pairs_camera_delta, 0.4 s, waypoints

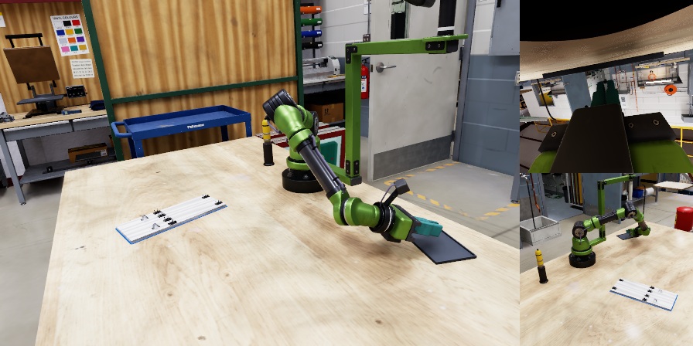R 403 129 826, 95 20 22, -15 -32 94, 6. Camera 473, -8 -94 -33

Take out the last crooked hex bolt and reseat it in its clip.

position x=-96 y=+1 z=-6 rotation rx=+2.0 ry=+15.5 rz=+16.5 grip=-6
